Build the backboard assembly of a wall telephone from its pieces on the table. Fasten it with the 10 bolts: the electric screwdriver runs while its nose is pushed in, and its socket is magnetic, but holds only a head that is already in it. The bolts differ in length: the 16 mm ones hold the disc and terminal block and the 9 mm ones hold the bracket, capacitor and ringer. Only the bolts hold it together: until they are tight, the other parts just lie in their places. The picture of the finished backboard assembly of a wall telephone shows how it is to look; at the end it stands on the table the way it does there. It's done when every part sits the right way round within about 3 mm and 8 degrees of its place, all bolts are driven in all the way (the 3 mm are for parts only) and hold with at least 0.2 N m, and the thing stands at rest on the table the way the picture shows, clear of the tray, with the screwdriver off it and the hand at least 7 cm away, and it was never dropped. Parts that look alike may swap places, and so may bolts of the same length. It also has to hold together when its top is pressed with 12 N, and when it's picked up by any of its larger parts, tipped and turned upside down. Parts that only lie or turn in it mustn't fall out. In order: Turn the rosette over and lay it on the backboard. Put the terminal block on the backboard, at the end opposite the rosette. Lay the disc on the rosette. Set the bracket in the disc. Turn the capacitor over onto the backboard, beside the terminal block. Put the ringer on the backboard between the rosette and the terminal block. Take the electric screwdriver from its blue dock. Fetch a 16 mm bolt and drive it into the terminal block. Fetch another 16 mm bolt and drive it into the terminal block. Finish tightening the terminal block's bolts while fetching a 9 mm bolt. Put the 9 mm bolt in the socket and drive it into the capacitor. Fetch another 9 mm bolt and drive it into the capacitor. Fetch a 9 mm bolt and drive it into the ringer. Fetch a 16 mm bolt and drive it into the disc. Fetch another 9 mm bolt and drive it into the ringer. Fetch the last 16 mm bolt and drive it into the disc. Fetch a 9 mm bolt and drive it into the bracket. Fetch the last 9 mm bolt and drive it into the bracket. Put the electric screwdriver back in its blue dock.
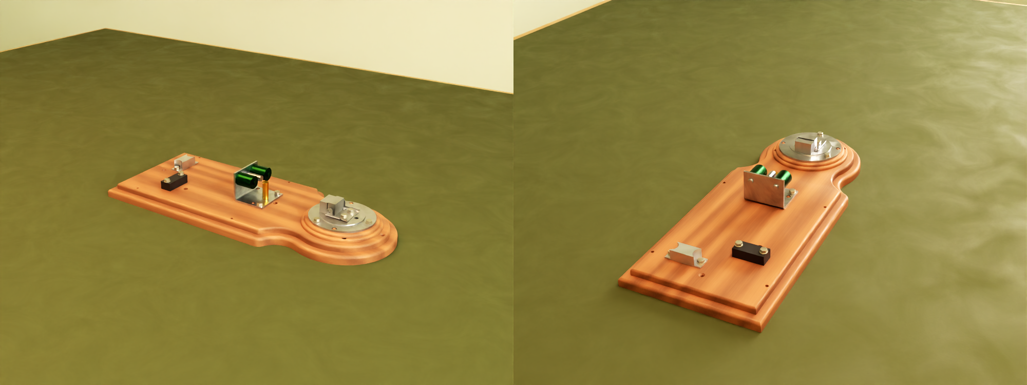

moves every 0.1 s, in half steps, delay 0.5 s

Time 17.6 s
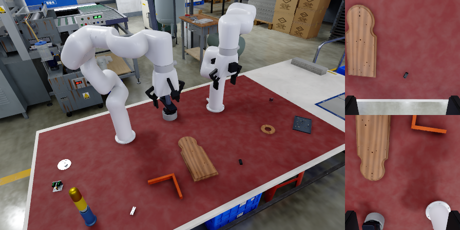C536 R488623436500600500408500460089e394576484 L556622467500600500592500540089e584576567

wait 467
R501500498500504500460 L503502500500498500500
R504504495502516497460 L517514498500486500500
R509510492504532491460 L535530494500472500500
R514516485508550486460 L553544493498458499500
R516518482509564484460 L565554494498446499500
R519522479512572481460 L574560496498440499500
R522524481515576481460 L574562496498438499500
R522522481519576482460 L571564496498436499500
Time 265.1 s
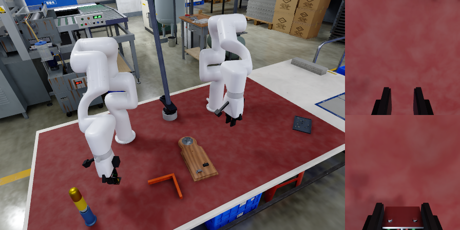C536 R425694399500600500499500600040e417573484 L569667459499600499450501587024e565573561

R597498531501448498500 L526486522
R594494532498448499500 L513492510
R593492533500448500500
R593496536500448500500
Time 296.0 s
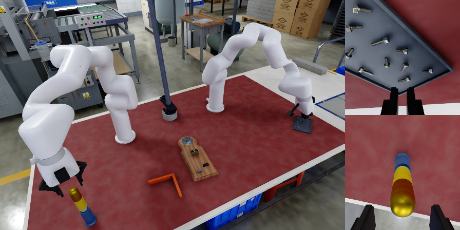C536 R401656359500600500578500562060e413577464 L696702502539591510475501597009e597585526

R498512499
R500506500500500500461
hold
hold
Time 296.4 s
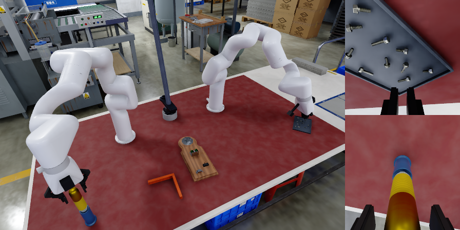C536 R401667359500600500578500562060e413577462 L696702503539591510475501597009e597585526

hold
R500500500
hold
hold
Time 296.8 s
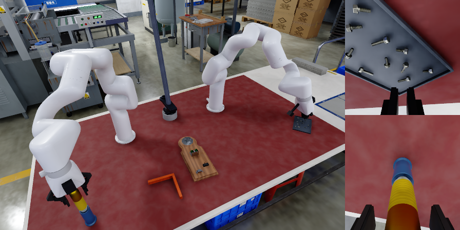C536 R401669359500600500578500562060e413577461 L696702503539591510475501597009e597585526

hold
hold
hold
hold
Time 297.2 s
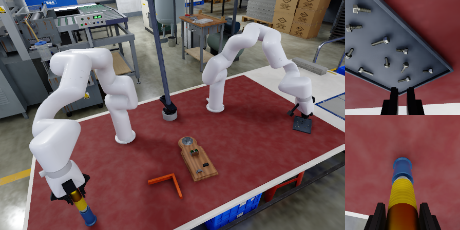C536 R401669359500600500578500562034e413577461 L696702503539591510475501597009e597585526

hold
hold
hold
hold
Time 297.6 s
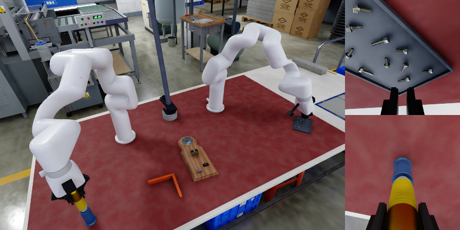C536 R401669359500600500578500562034e413577461 L696702503539591510475501597009e597585526

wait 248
L497502500
L496510502500498500500
L495518504497494500500
L496520502
L497516500
L498514499500498500500
L499512502
L500506500
hold
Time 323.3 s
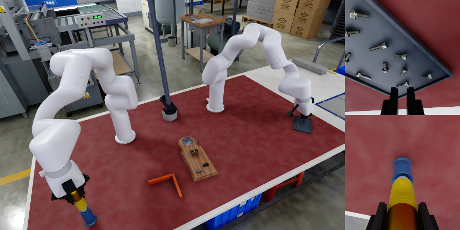C536 R401669359500600500578500562034e413577461 L695705503539592510472502596009e598586525

hold
hold
hold
hold
